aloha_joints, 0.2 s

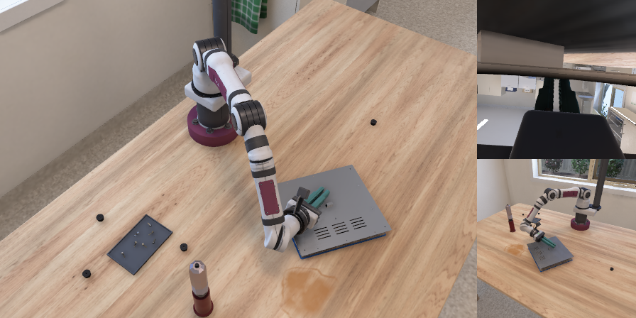R joints 32 77 63 15 116 -5, 425 -37 53, 0 95 -32, -100 0 0, 6. Camera 638 -694 986, -39 50 -77, 78 62 1
[0.558, 1.348, 1.095, 0.256, 2.019, -0.096, 0.08]

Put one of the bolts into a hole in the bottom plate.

[0.558, 1.353, 1.092, 0.258, 2.017, -0.096, 0.00]
